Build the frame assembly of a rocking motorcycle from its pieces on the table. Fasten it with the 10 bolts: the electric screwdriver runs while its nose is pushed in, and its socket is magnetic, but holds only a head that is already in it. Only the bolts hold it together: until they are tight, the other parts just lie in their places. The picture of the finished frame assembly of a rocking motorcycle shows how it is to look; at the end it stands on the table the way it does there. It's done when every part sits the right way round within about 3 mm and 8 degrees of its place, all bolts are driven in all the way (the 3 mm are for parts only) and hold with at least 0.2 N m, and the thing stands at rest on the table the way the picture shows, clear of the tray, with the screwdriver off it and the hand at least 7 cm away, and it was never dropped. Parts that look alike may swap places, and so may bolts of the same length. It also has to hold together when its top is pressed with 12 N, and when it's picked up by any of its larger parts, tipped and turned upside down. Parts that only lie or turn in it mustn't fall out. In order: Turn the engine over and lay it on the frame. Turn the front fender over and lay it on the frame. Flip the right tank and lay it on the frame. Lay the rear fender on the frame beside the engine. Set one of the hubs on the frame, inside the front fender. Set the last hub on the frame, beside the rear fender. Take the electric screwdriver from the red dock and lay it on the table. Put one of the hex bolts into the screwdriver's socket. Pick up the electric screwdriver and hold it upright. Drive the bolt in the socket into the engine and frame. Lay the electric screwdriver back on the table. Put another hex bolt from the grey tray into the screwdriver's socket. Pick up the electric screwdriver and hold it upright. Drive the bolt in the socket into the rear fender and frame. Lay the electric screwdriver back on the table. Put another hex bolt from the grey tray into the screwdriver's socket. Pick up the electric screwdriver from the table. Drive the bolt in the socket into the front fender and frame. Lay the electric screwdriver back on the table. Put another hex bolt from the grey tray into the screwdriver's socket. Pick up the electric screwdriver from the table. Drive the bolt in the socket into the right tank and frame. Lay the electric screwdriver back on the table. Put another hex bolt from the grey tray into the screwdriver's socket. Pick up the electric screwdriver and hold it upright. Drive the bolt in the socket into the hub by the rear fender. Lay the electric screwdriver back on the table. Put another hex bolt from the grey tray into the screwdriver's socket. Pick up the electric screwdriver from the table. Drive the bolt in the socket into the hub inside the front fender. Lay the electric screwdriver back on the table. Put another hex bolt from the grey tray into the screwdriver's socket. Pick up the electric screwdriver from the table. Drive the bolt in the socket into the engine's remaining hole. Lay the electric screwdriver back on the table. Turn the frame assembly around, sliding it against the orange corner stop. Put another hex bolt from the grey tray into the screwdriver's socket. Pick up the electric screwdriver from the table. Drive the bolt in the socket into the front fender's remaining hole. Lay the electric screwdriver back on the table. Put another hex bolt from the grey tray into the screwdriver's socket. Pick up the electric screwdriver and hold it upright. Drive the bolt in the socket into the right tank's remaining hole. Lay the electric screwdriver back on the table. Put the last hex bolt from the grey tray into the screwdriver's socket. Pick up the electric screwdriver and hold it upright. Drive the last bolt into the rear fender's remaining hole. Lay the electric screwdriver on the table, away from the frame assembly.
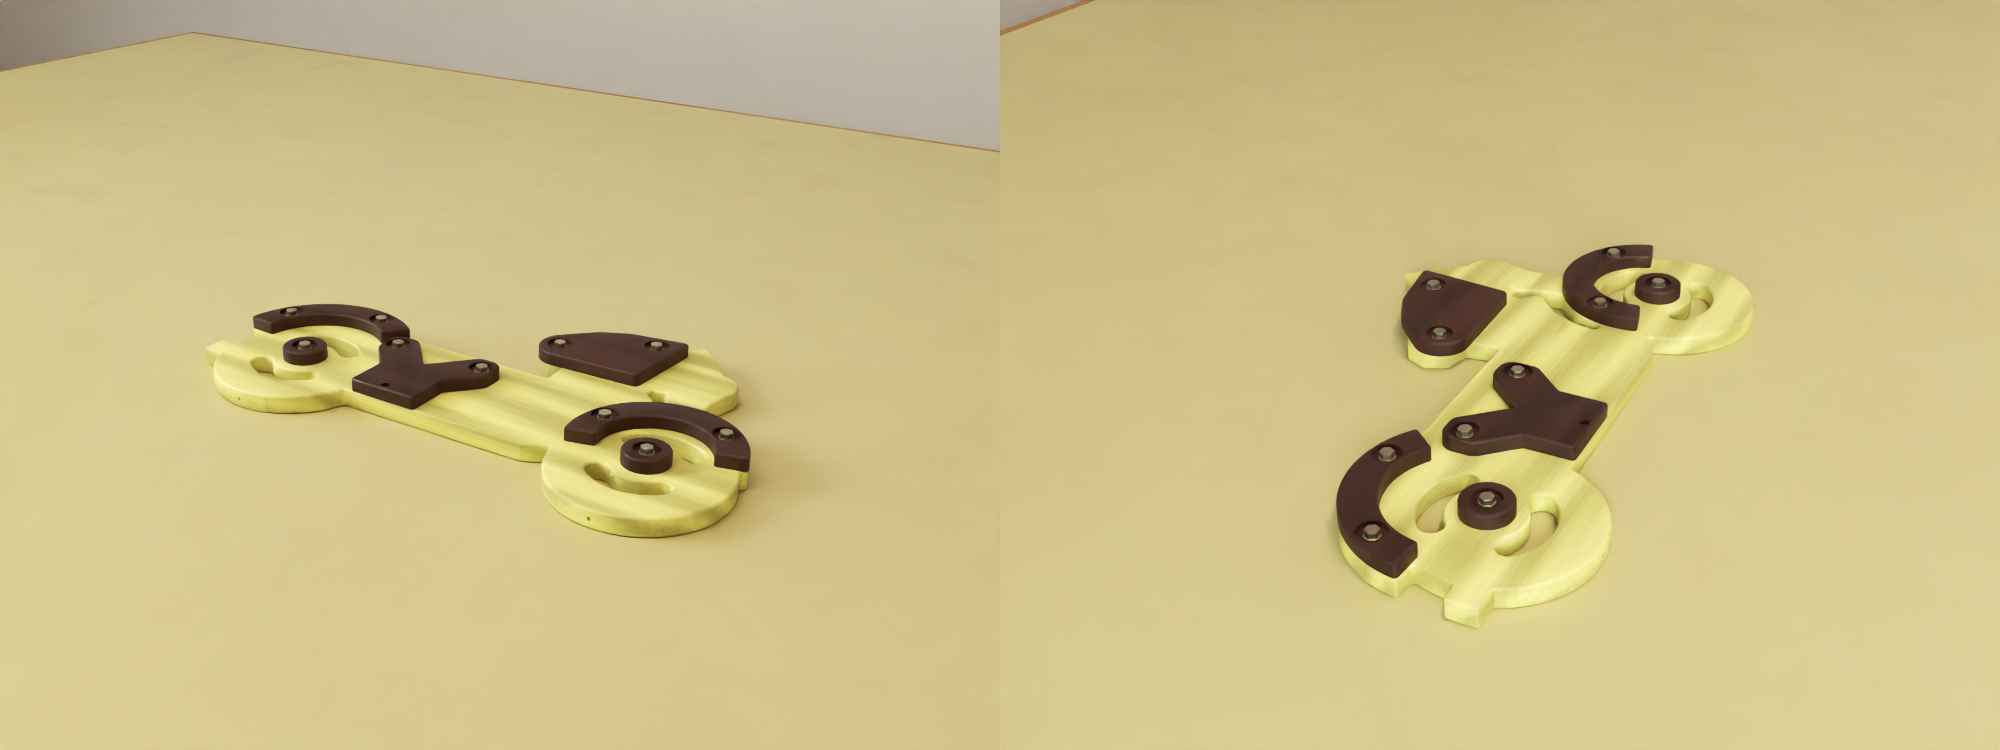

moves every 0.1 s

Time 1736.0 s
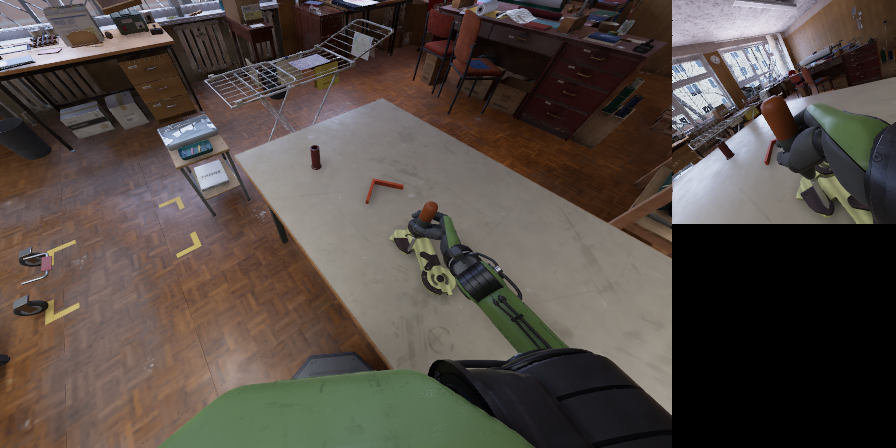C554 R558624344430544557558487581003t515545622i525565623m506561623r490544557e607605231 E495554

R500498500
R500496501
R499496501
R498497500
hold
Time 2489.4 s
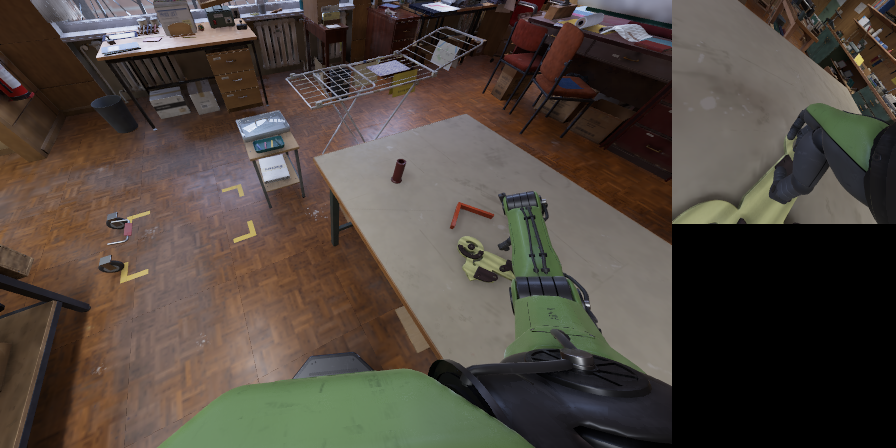C554 R648657341495599487599503484030t516516607i516578608m506543574r490540566e598601283 E495554

hold
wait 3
R500500499500502500500
R499500496501505499500
R498501492502509498500
R497501489503513497500
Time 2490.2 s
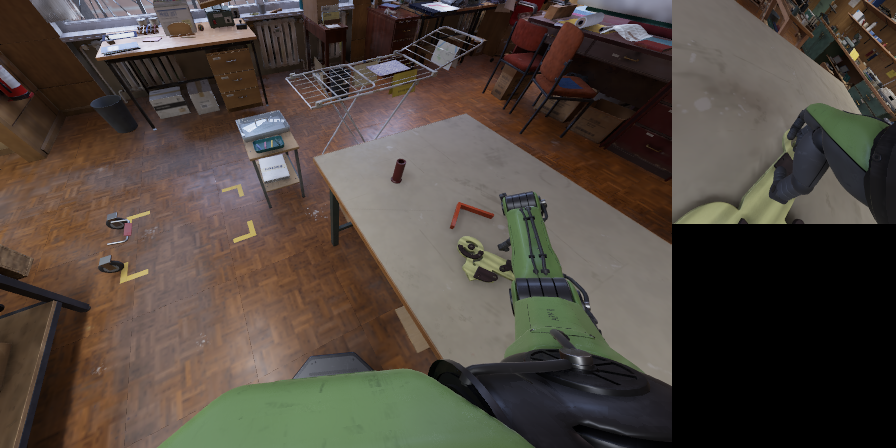C554 R647658340495599489597502477030t516516607i516578608m506543574r490540566e598601282 E495554

R497501487503516496500
R496501486503516495500
R497501486503516495500
R497500487503515495500
R498502489502513496500
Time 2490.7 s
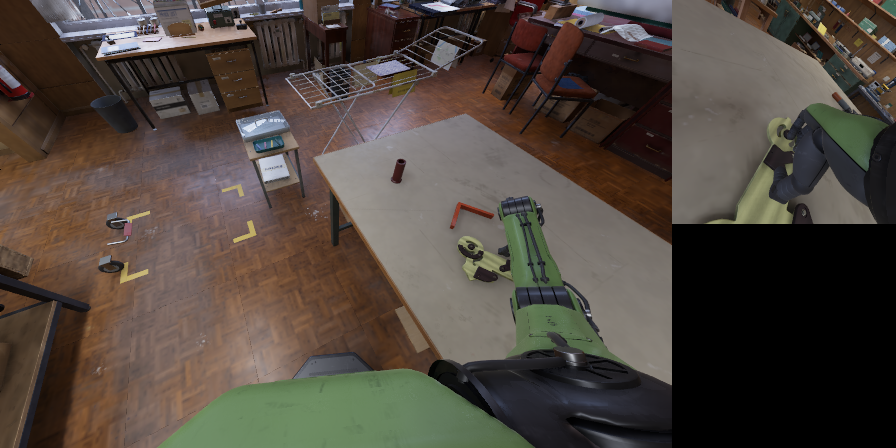C554 R646658333502600496587496451030t516516607i516578608m506543574r490540566e598603278 E495554

R498506491502509497500
R499507495501506498500
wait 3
R500500500500500500500
hold
hold
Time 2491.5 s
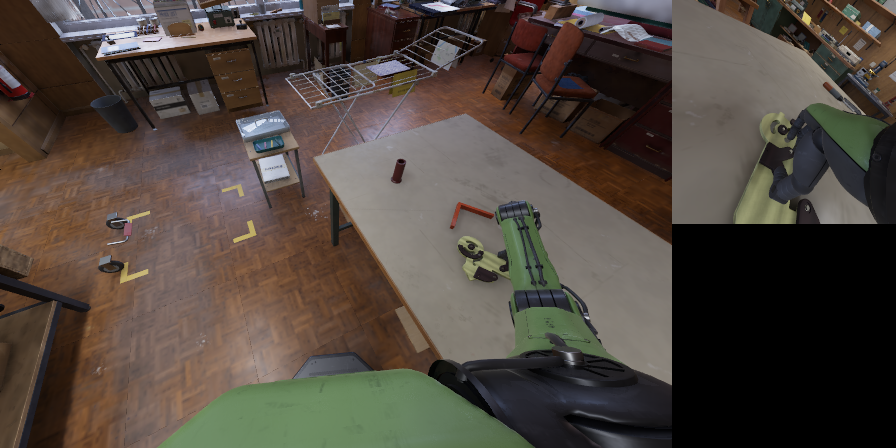C554 R646660331504600497582495442030t516516607i516578608m506543574r490540566e598604277 E495554

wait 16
R500501501
R502505502501500501500
R503509504501500502500
R504512506502500502500
R504512505502500501500
